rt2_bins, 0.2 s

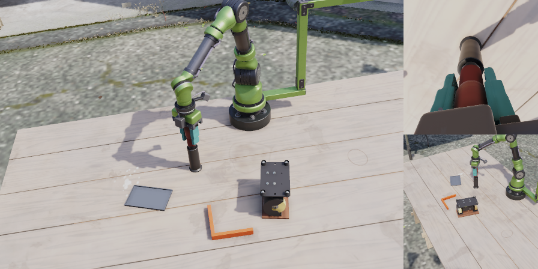R 243 -253 146, 1 0 -100, -72 -70 -1, 34. Camera 1516 -245 1210, -77 2 -64, 11 99 -11

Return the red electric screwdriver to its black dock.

0 128 129 126 128 128 128 255
